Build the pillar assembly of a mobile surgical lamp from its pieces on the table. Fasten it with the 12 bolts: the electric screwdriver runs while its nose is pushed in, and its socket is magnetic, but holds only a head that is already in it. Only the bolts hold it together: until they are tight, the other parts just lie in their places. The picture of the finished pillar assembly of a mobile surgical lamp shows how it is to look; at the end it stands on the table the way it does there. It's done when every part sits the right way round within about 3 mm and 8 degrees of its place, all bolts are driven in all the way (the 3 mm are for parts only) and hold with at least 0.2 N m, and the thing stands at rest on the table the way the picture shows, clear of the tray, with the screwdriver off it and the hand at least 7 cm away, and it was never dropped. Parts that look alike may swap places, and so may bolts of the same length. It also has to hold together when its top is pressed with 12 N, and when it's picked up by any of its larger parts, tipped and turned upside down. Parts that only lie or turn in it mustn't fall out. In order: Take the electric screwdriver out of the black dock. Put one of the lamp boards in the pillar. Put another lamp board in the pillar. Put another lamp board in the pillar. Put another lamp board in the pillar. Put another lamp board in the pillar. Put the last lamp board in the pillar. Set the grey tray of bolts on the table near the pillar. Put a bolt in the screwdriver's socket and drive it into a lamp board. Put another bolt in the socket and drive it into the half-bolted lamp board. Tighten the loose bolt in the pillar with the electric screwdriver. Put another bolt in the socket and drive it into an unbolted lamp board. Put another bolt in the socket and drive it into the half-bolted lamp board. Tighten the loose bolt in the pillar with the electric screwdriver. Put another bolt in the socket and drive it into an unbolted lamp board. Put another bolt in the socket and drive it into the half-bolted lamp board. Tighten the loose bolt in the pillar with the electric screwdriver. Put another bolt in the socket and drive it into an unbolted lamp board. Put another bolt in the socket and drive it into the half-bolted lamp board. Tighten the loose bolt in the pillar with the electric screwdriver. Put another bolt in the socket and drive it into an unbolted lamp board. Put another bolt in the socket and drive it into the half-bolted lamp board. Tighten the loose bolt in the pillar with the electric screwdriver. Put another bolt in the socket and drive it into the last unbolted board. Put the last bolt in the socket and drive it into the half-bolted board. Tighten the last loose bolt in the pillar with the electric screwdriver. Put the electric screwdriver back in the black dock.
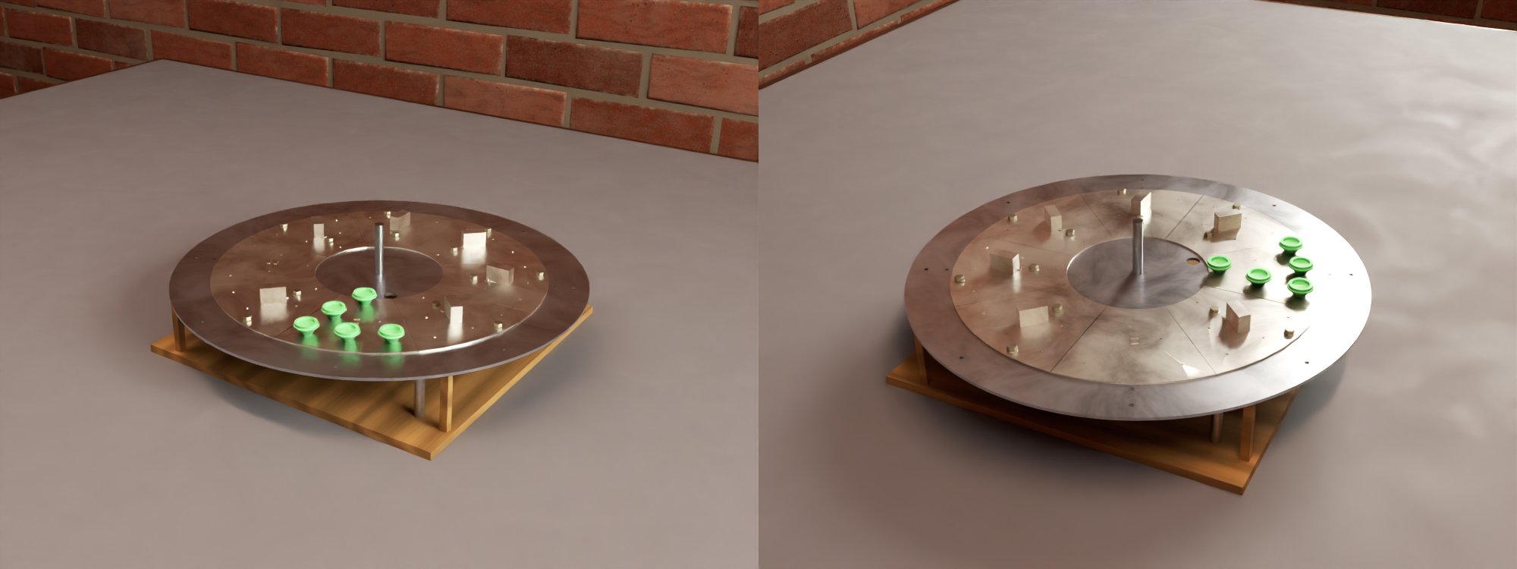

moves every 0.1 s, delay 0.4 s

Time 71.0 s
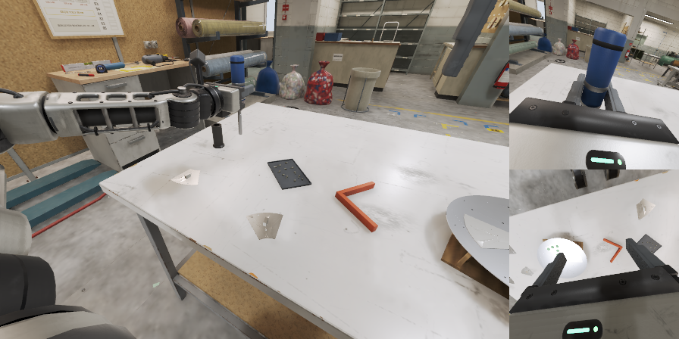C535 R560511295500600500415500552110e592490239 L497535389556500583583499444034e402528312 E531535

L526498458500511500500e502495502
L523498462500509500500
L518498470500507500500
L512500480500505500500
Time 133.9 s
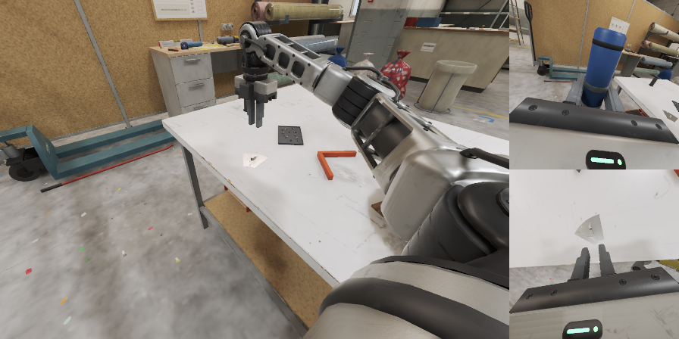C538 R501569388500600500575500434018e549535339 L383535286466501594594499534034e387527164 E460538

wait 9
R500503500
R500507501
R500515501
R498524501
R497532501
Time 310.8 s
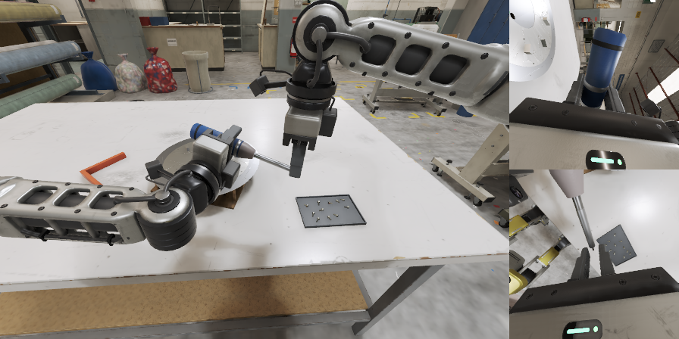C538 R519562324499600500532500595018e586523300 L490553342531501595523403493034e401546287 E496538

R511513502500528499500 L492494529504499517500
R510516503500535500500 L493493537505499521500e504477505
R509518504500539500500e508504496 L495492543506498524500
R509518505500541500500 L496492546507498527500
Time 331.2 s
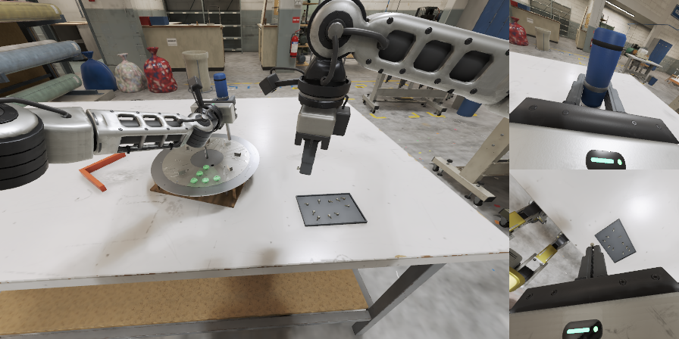C538 R524561323500600501532500595002e590522298 L478555406521500598597490479034e425532298 E496538

L491504502498500491500
L491505502498500491500
L492505502498500491500
L493504501498500493500
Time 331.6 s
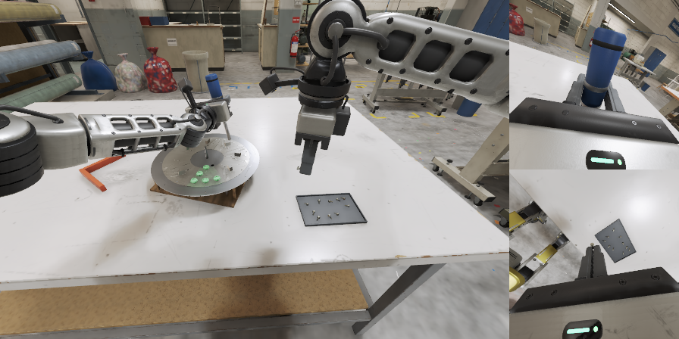C538 R524561323500600501532500595002e590522298 L474556407521500598595477480034e422535298 E496538

L496502501498500495500
L498500500499500497500
L499497499499500498500
L500490499e499490500
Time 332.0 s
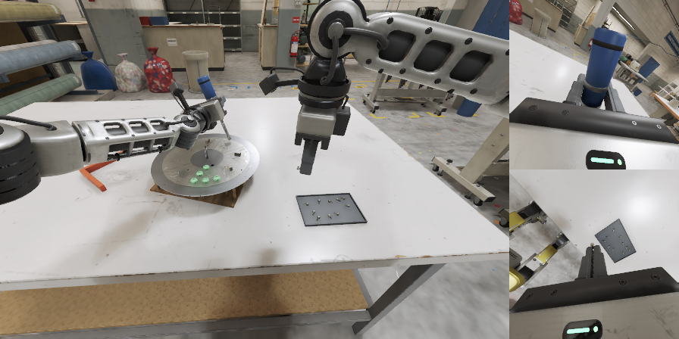C538 R524561323500600501532500595002e590522298 L470556408521500598592465481034e420537297 E496538

L501481499499501498500
L501474495499501497500
R500501500 L501477490499500496500
L503481480498501492500
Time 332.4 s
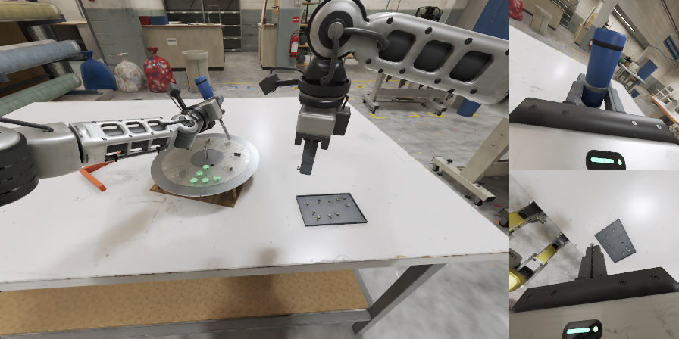C538 R524562323500600500531500595002e590522298 L470557408520501598591463481034e419537296 E496538

L505486470497501487500
L507494461496502483500e476496488
L510500455495502481500
L511503452495502480500
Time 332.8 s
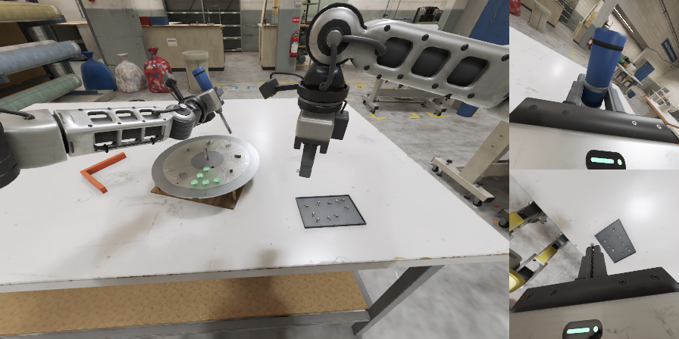C538 R524563323500600500532500595002e590522298 L471548403522501598588456481034e414532295 E496538

L512503452495502480500
L511503453495502480500
L510503453495502480500e484512489
L509503452495502479500
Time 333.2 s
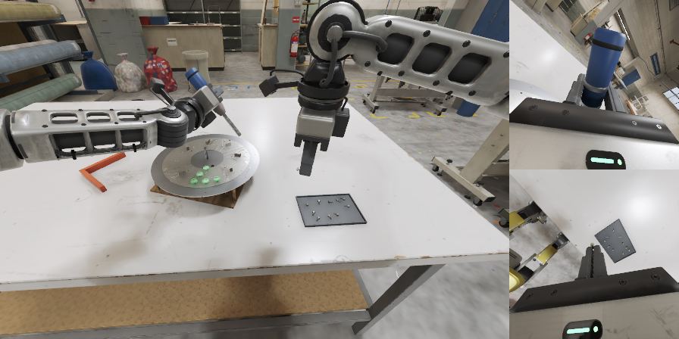C538 R524561323500600500532500595002e590522298 L474547385525502597573433483034e404531289 E496538

L510502452495503479500
L511502455496502481500
L513503459496502484500e499513498
L515504468497501487500
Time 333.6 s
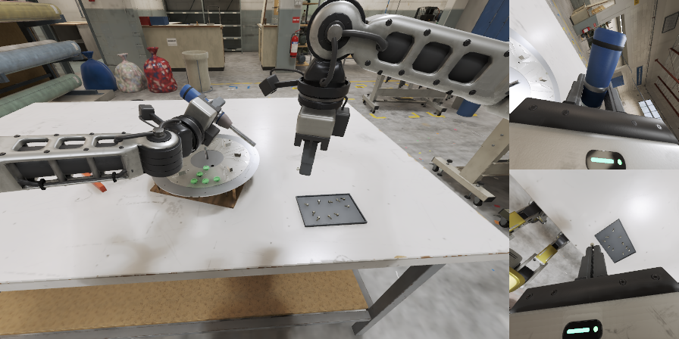C538 R524561323500600500532500595002e590522298 L478548364528502596549414488034e397536284 E496538

L517505476498501491500
L518504485499501495500
L517504491
L512503496
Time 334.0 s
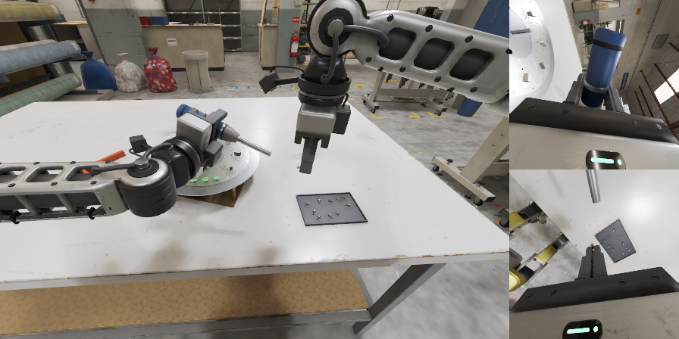C538 R524559323500600500532500595002e590521298 L483548347531501595528404493034e396541283 E496538

L507501498
L503500499
hold
hold
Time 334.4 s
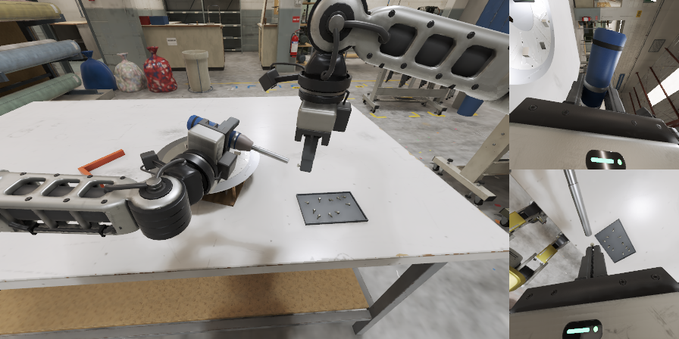C538 R524559323500600500532500595002e589521298 L490550342532501595523403493034e401544287 E496538

hold
R500499500
hold
hold
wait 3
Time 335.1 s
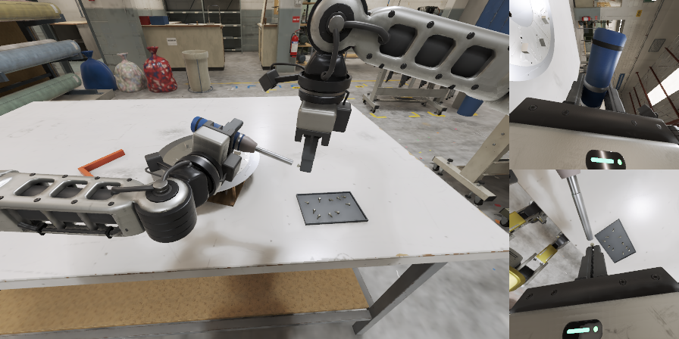C538 R524559323500600500532500595002e590521298 L491550342532501595523403493034e402545287 E496538

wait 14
R498499500
R497499501
R496498501
R496499501
R496499501
R496499501
R497499501
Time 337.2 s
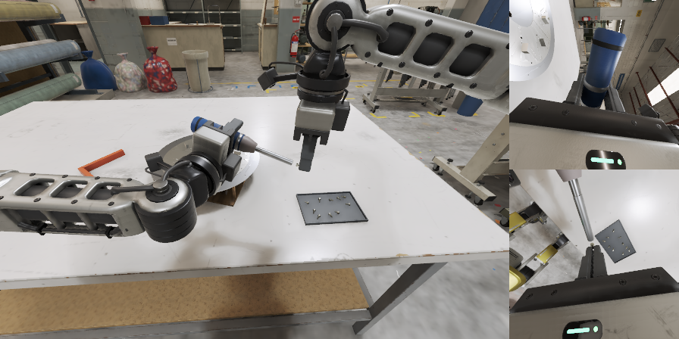C538 R523559323500600500532500595002e588521298 L491550342532501595523403493034e402545287 E496538

R497499501
R496498501
R495498501
R495498501 L502500499
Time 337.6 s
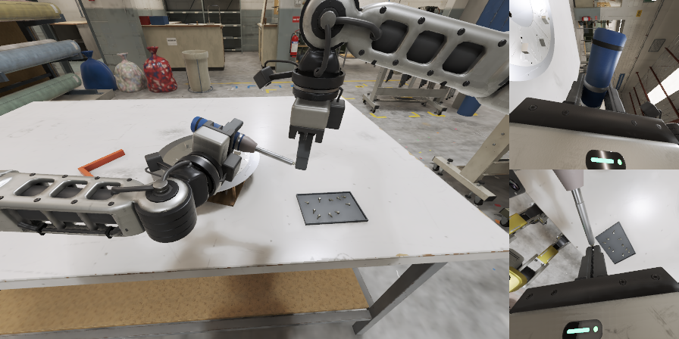C538 R521559324500600500532500595002e587520299 L491550342532501595523403493034e401545287 E496538

R495498502
R495498501
R495499501 L503501499500500500500
R497499500
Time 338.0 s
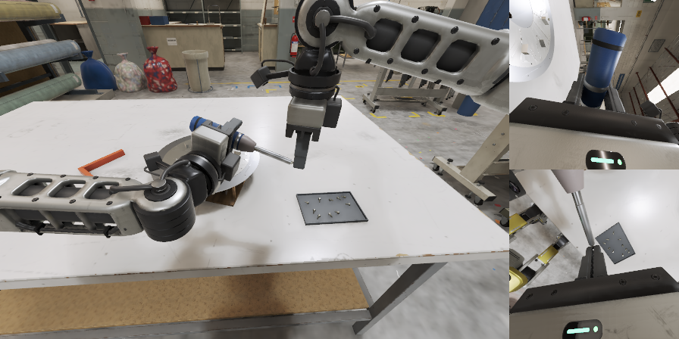C538 R520558324501600500532500595002e586520300 L490550342532501595523403493034e401544287 E496538

R498499500
R500500499 L503500498
R501500498
R502500498
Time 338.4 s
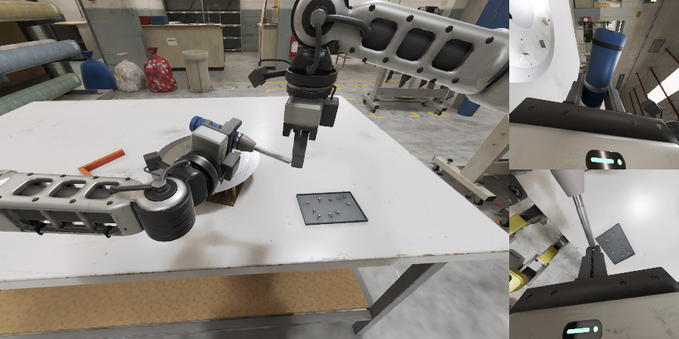C538 R520558324501600500532499595002e585520300 L490550343531501595523403493034e401545287 E496538

hold
R501500499
hold
hold
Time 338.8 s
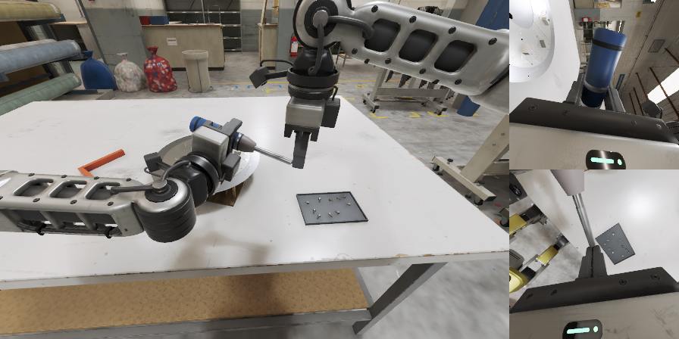C538 R520558324500600500532499595001e586520299 L491550342531501595523403493034e402545287 E496538

R500500500
hold
hold
hold
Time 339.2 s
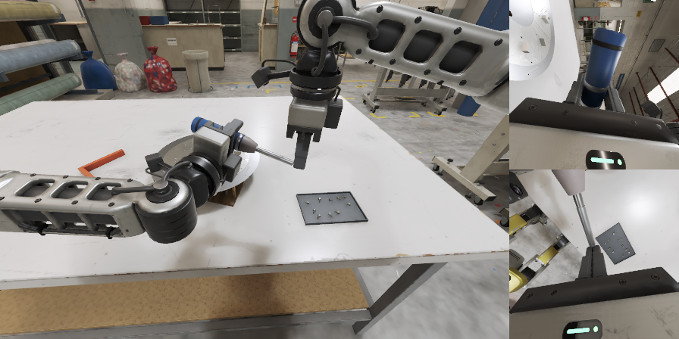C538 R521558324500600501532500595002e587520299 L491550342532501595523403493034e402545287 E496538

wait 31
R500500500500500500516
hold
hold
hold
hold
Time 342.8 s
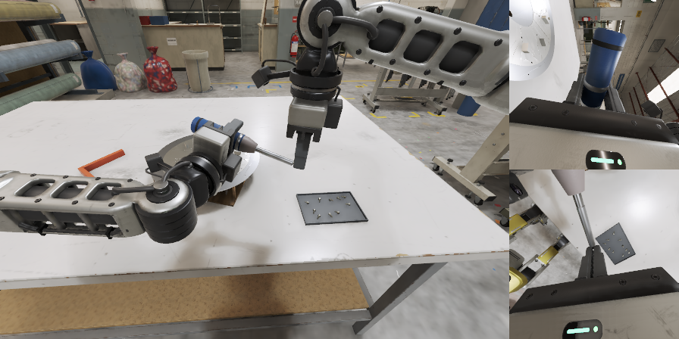C538 R521558324500600500532500595018e587520299 L491550342531501595523403493034e402545287 E496538

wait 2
R501500500 L500499500
R502500499
R504502499500502500500 L497498502
R507505500500505500492 L494497504500500502500
R511512502500512500500 L491496511502499506500
R513517504500521500500 L489495518503499512500
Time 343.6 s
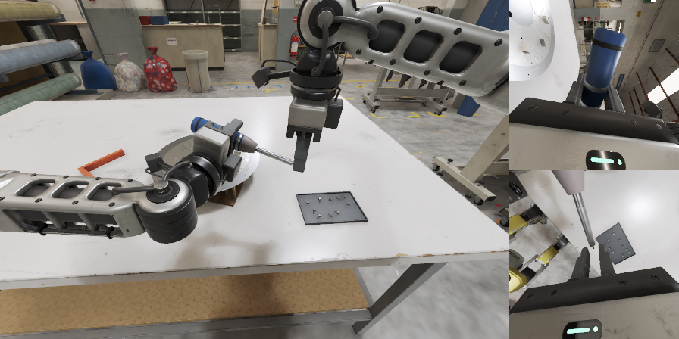C538 R521559324500600500532500595018e587520299 L491550342531501595523403493034e402545287 E496538

R515524508500531500500 L489494527505499519500
R516529510500538500500 L489493533506498524500
R517531512500542500500 L489492538507497528500e505474504
R517532512500543500500e511511495 L490491540508498530500
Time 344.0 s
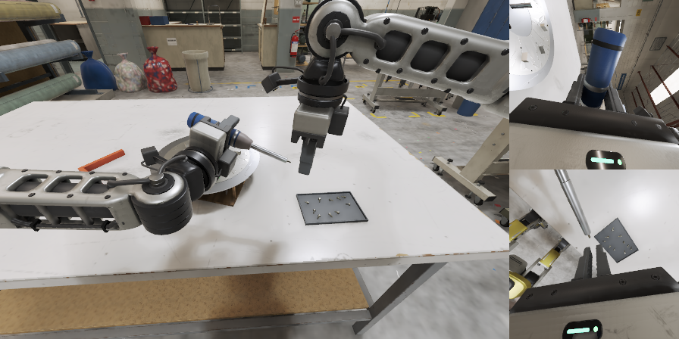C538 R525563324500600501548500588010e591523297 L487549347531501595532406491034e399542286 E496538

R517532513500544500500 L492491541508498531500
R517532513500544500500 L492491542508497531500
R516531512500541500500 L492493542508497531500
R514525511500535500500 L491492542508497531500
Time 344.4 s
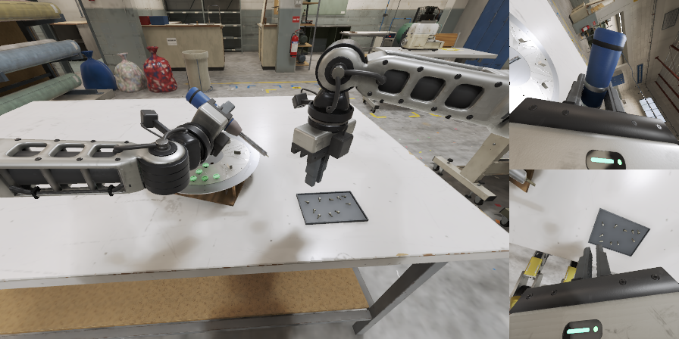C538 R532576329500600500589500546010e595528295 L483546362527503596566427484034e401531287 E496538

R510518507500526500500 L493494538507498529500
R507512505500517500500 L495498534506498526500
R503506503500509500500 L496506526505498520500
L496513517504499514500
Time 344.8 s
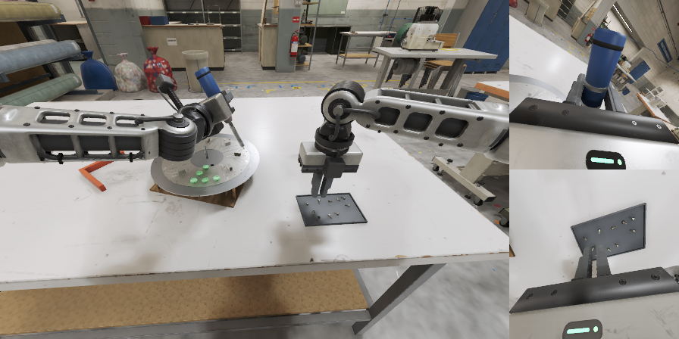C538 R539590334500600500599500488010e598534294 L479544381522502598592466480034e408524291 E496538

L497517509502500507500
L499516504501500503500
L501512501
L501507499
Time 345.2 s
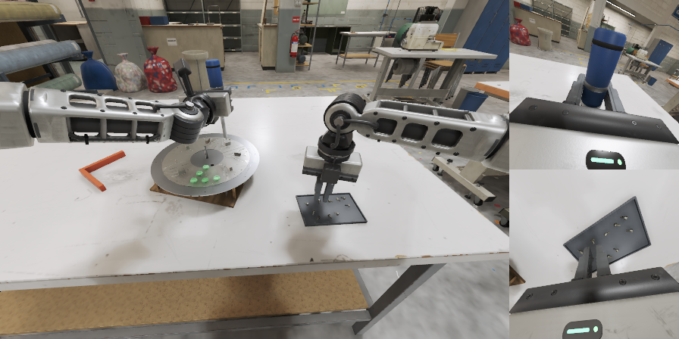C538 R541593336500600499596500472010e599536293 L477546392520501598598497481034e415522294 E496538

L500503499
hold
hold
hold
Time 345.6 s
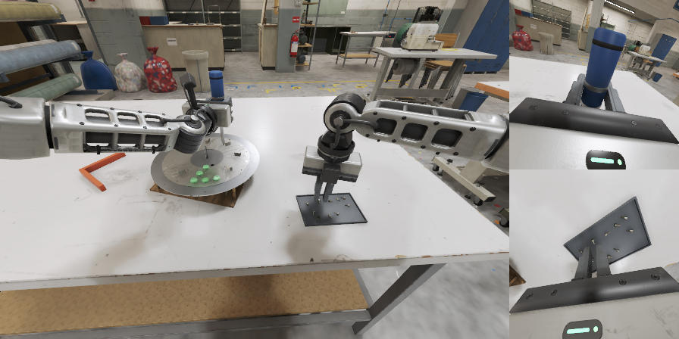C538 R541593336500600499596500472010e599536293 L477551393520501598598500480034e416526295 E496538

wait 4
L500499500
hold
hold
L500499500
hold
hold
hold
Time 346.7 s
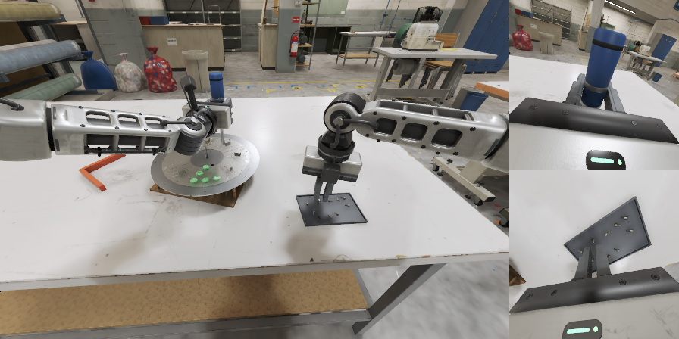C538 R541593336500600499596500472010e599536294 L477552393520501598598500481034e416526295 E496538

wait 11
R501501500
R501503500501498500500 L500500500
R501507500501496500500
R500509500500495500500 L500501501
R500510499499495500500 L500502502
R500509499500496500500 L499503501
R500507500500497500500
R501505500 L499501499
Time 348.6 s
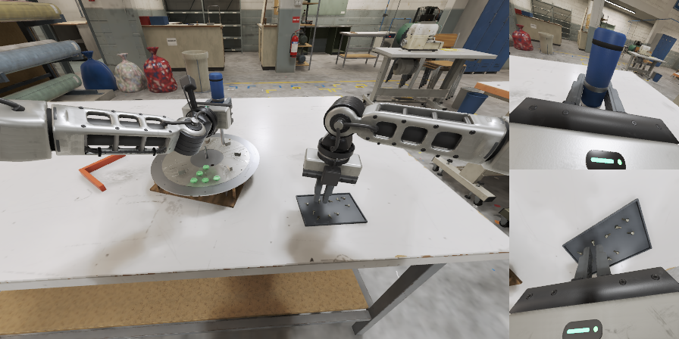C538 R541596336500600500597500477010e599537293 L477552394519501598598500481034e416526295 E496538

L500501498
L500501497
L501501498
L502501500
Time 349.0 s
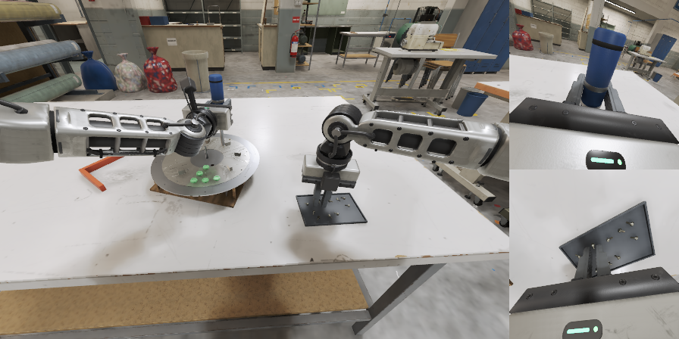C538 R541599336500600500598500481010e599538293 L477553394519500598598500481034e416527295 E496538

hold
L500501501
L499502502
hold
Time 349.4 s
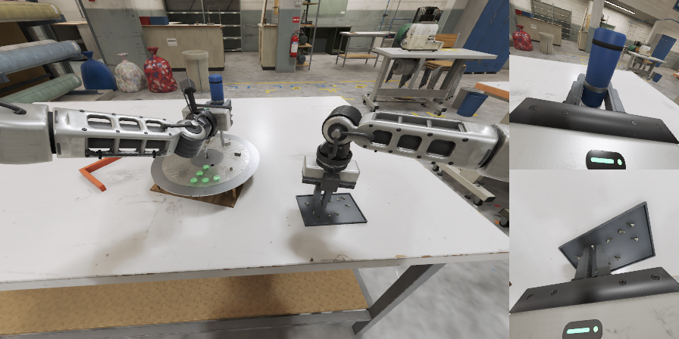C538 R541599336500600500598500481010e599538293 L477553393519500598598500481034e416527295 E496538

hold
L500498500
L500499500
L499500500
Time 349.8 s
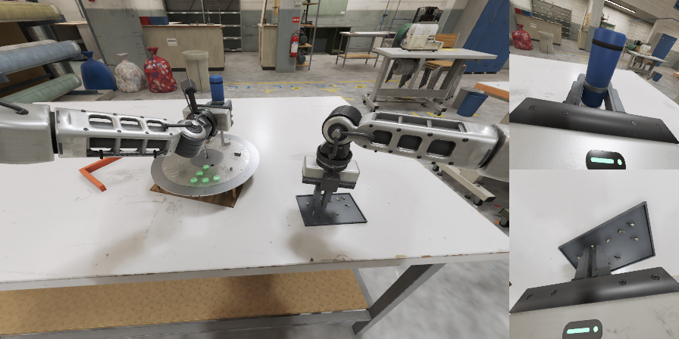C538 R541599336500600500598500481010e599538293 L477554394520501598598500480034e416528295 E496538

L499500499
hold
L500501499
L501501499
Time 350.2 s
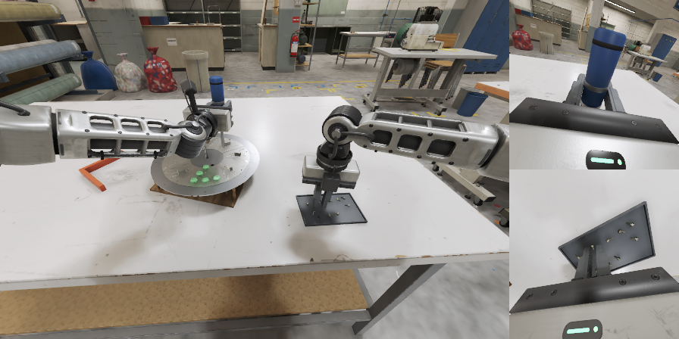C538 R541599336500600500598500481010e599538293 L477554394520501598598500480034e416528295 E496538

L501501500
L501501501
L500501501
hold
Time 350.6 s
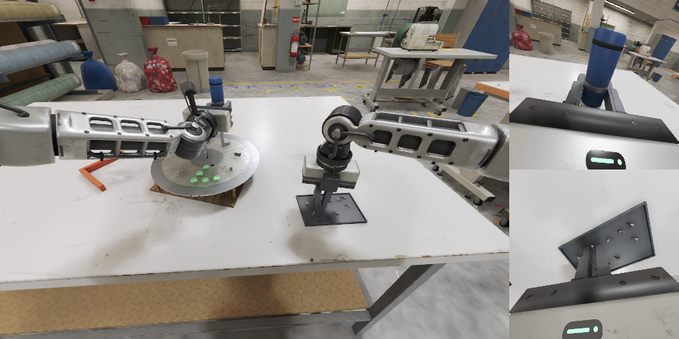C538 R541599336500600500598500481010e599538293 L477554394519500598598499481034e416528295 E496538

hold
L499500500
hold
hold
L500500500
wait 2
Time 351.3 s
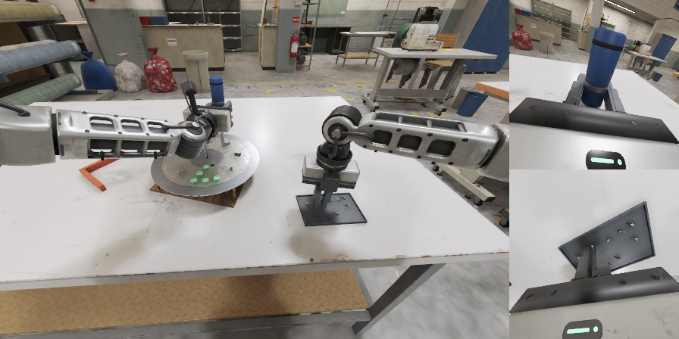C538 R541599336500600500598500481010e599538293 L477554394519501598598499481034e416528295 E496538

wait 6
R500500500500500500491
L500501500
hold
L500503500
L500505500
L500506500
L500506500
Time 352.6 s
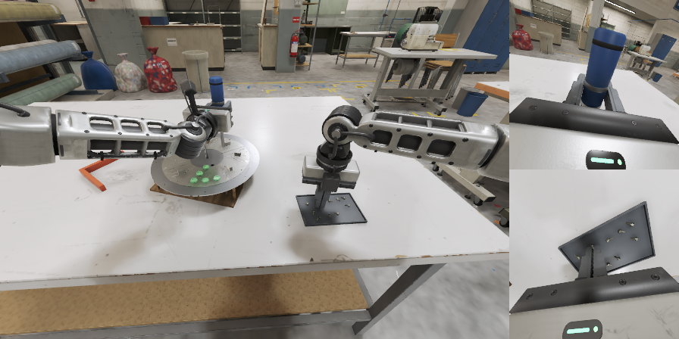C538 R541599336500600500598500481002e599538293 L477554394519500598598499481034e416528295 E496538

R499498500500499500500
R499495500500498500500 L500505500
R499488500500492500500
R499480500500485500500
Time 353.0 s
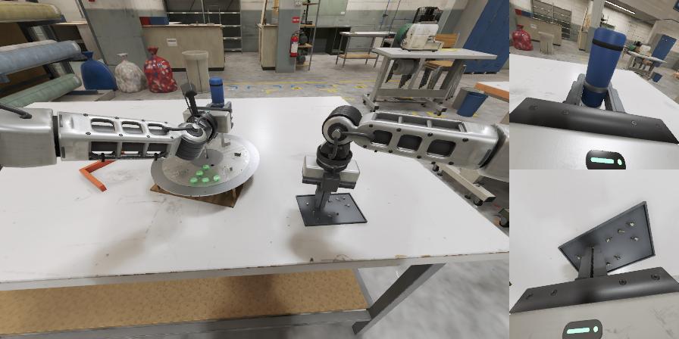C538 R541599336500600500598500481002e599538294 L477555394519500598598500481034e416529295 E496538

R496472497500475500500 L500505500
R491466494500466500500
R485463490500460500500
R481463486500457500500 L500506500
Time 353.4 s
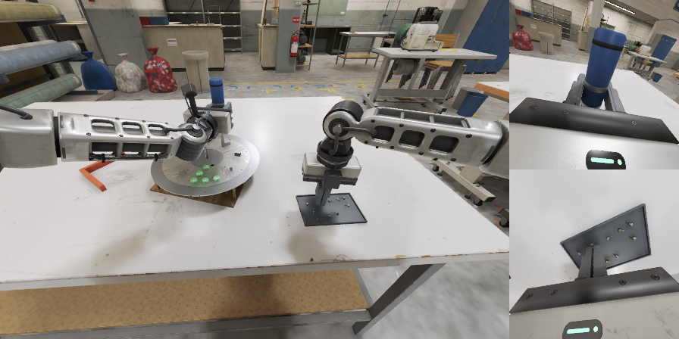C538 R541594336500600500600500493002e599536294 L477555394519500598598500481034e416529295 E496538

R478464484500456500500
R477465484500456500500
R479468485500459500500e487483506 L500504500
R482472486499465500500 L500503500
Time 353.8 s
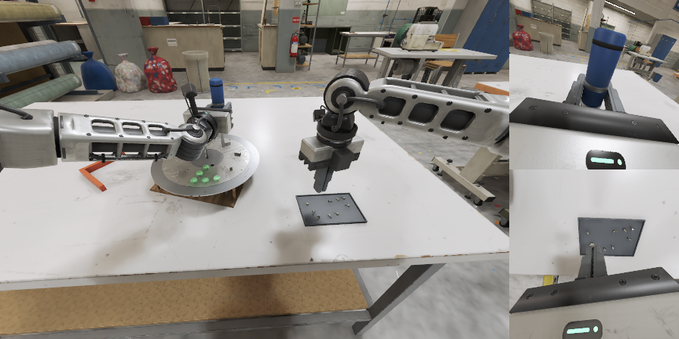C538 R535579332500600501588500547002e597531295 L477555394519500598598500481034e416529295 E496538

R486479490499474500500 L500501500
R490486494500483501500 L500500501
R495493497500491501500 L500499501
R498498499
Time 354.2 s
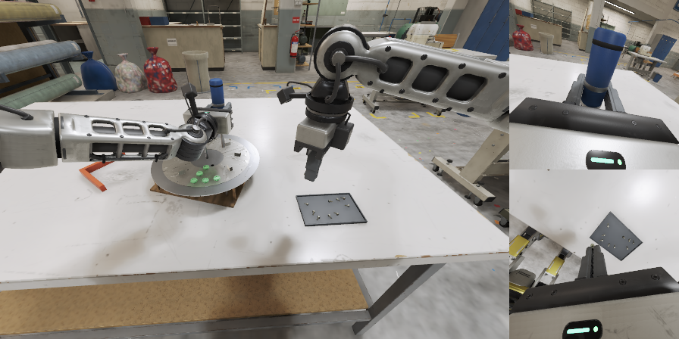C538 R526565325500600501547500588002e592524297 L477555394519500598598500481034e416529295 E496538

L500500500
R500500500
hold
hold
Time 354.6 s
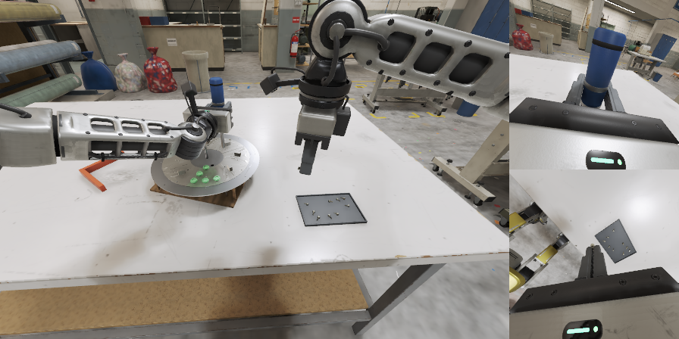C538 R524561323499600500531500595002e590523298 L477555394519501598598500481034e416529295 E496538

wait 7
L500501500
L500502500
L500504500
L500507499
L500507499
hold
L500506500
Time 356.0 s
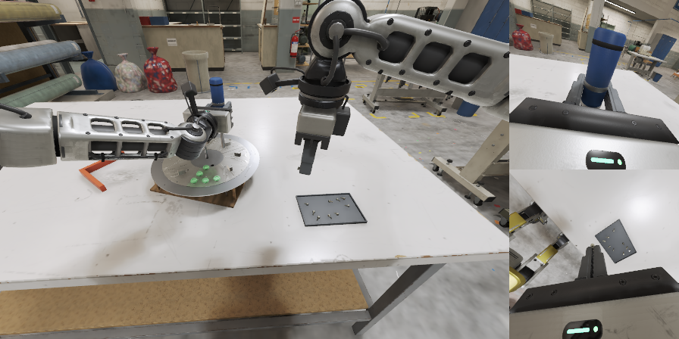C538 R524561323499600500532500595002e590523298 L477555394519500598598500481034e416529295 E496538

hold
L500506500
L500507500
hold
